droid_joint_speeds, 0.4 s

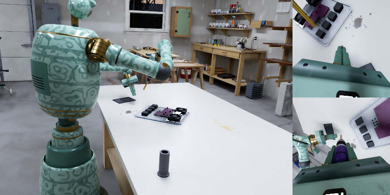R joints 68 49 -46 101 129 -109 -95, 505 -203 248, 4 50 -87, -7 -86 -50, 32. L joints 65 12 -68 69 113 -83 104, 499 -54 84, -19 -61 -77, -63 68 -37, 2. Torso joints 305. Base. Camera -716 -1223 557, 72 63 -28, 66 -75 4

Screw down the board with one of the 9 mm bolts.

[-0.02, -0.02, 0.00, 0.00, -0.03, 0.01, -0.01, 1.00, -0.05, -0.05, -0.02, -0.03, -0.10, 0.46, 1.04, 1.00, 0.000, 0.000, 0.000, 0.000]
